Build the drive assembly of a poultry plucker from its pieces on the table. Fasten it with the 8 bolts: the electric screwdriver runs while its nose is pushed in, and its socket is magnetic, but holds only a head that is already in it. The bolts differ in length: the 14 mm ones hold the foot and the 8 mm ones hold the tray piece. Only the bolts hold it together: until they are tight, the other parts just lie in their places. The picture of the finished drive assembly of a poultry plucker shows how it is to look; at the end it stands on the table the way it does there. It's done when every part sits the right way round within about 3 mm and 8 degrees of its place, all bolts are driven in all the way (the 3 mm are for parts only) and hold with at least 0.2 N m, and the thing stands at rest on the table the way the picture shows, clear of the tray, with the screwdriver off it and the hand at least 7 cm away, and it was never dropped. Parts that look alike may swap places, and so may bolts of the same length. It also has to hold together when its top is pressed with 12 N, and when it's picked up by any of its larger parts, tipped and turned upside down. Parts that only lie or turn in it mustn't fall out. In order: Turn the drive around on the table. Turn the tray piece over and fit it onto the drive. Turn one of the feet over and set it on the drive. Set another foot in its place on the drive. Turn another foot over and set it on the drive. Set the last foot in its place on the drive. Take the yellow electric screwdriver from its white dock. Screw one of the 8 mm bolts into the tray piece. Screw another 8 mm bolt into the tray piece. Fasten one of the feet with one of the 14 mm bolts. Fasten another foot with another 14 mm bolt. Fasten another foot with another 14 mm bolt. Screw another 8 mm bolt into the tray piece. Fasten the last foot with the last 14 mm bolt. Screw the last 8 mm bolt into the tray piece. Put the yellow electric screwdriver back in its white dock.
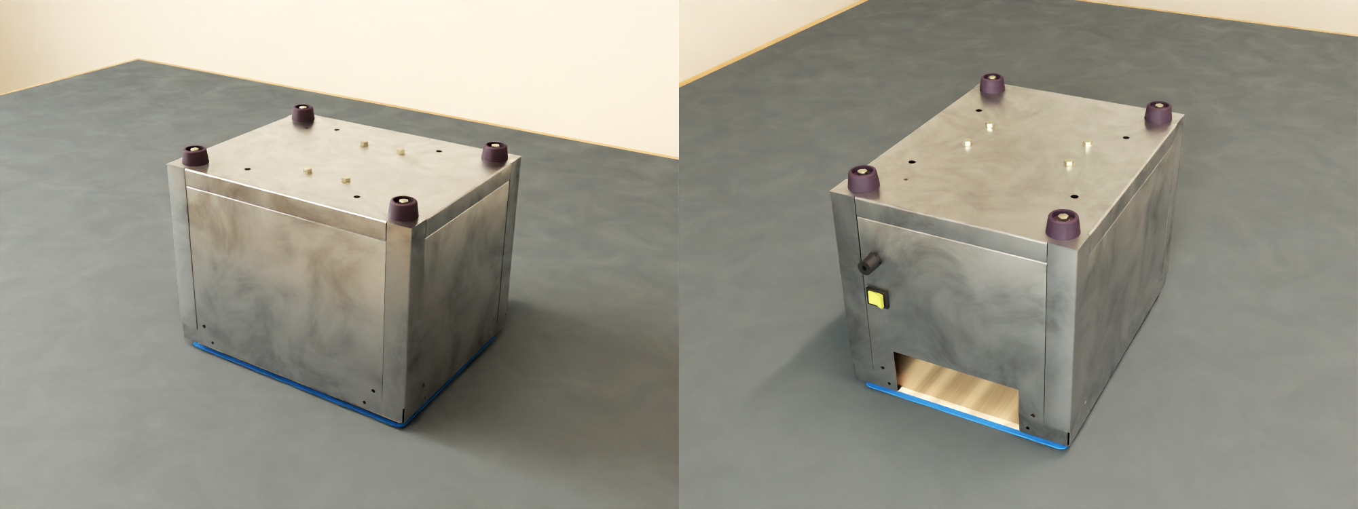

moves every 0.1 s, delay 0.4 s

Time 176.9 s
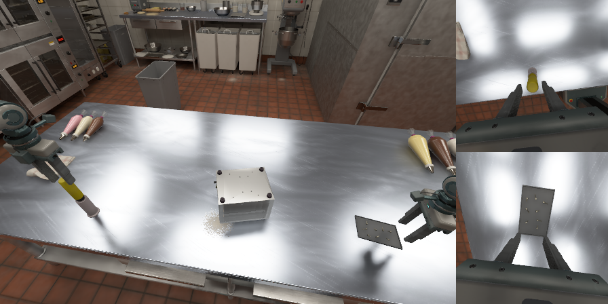C544 R659677329500600500532500595059e660567255 L355639354500600500599500485052e337558273

L500524498
L501516498
L501509499
hold
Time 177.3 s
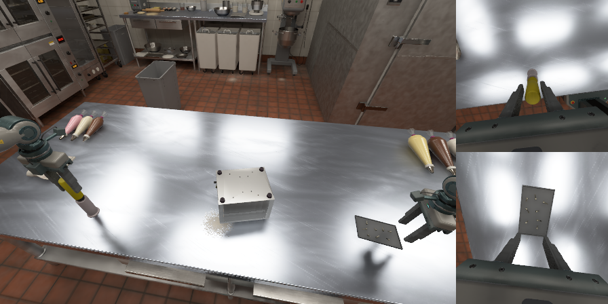C544 R659677329500600500532500595059e660567255 L355651354500600500599500485045e338561274

L500501499500500500503
hold
L500499499500500500496
hold
